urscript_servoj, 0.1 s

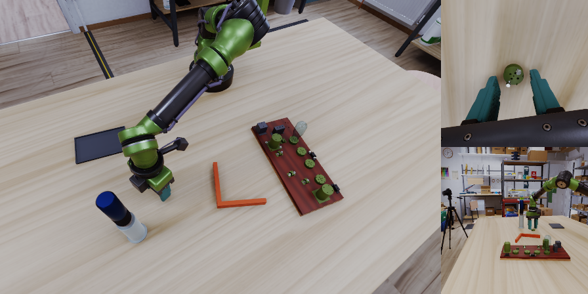R joints 13 60 -55 82 30 77 -30, 349 -363 24, 0 0 -100, 93 36 0, 45. Camera 622 -380 588, -45 34 -83, 52 85 7
servoj([0.2352, 1.0504, -0.9649, 1.4310, 0.5252, 1.3432, -0.5226])
rq_move(134)

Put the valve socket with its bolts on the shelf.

servoj([0.2400, 1.0621, -0.9598, 1.4300, 0.5391, 1.3372, -0.5098])
rq_move(163)
